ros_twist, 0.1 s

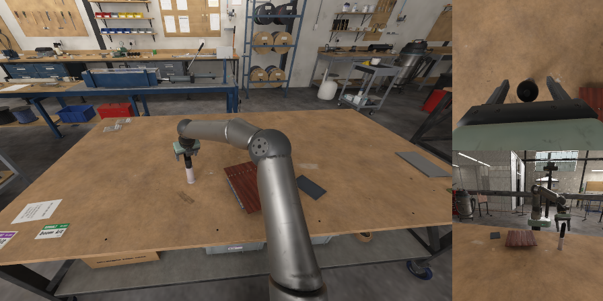R 697 275 931, 40 17 -90, 38 -92 0, 80. Base. Camera 19 142 1456, 80 -7 -60, -9 -100 0

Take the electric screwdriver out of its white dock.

twist: {linear: {x: 0.000, y: 0.000, z: 0.000}, angular: {x: 0.00, y: 0.00, z: 0.00}}
gripper: {position: 0.080}
cmd_vel: {linear: {x: 0.000, y: 0.000}, angular: {z: 0.00}}
